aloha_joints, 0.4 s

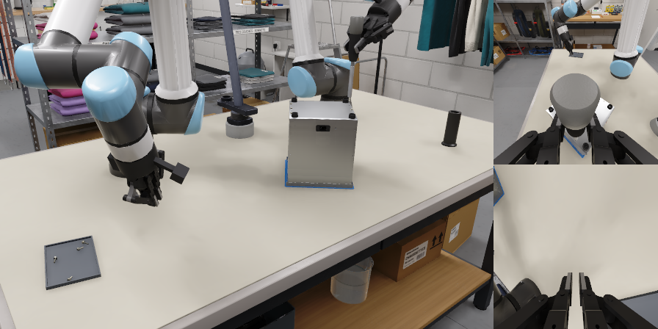R joints -38 13 109 93 86 108, 470 -549 119, -34 34 -88, 47 -75 -47, 10. L joints 2 -14 117 107 35 -86, 429 73 356, 0 -82 -57, -100 0 0, 29. Camera 1220 -865 521, -74 54 -39, 59 81 0
[0.043, -0.253, 2.050, 1.859, 0.612, -1.494, 0.33, -0.661, 0.218, 1.895, 1.628, 1.508, 1.882, 0.12]

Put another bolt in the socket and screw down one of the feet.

[0.043, -0.253, 2.048, 1.855, 0.612, -1.496, 0.22, -0.718, 0.191, 1.951, 1.777, 1.519, 2.113, 0.12]
